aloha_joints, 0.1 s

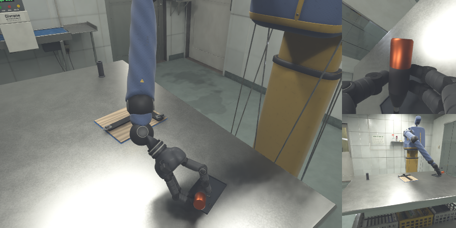R joints 75 7 -139 64 7 41 -149, 718 187 70, -35 73 -58, 67 -24 -70, 28, tips 0 -26 176, 15 25 178, -15 25 178. Torso joints 947. Base. Camera 1064 524 669, -48 -69 -54, -82 57 0
[1.313, 0.122, -2.421, 1.124, 0.130, 0.717, -2.601, 0.19, 0.000, -0.026, 0.176, 0.015, 0.025, 0.178, -0.015, 0.025, 0.178, 0.947, 0.000, 0.000, 0.000]

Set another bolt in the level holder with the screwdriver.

[1.315, 0.125, -2.422, 1.131, 0.131, 0.713, -2.603, 0.09, 0.000, -0.007, 0.169, 0.015, 0.009, 0.172, -0.015, 0.009, 0.173, 0.948, 0.000, 0.000, 0.000]
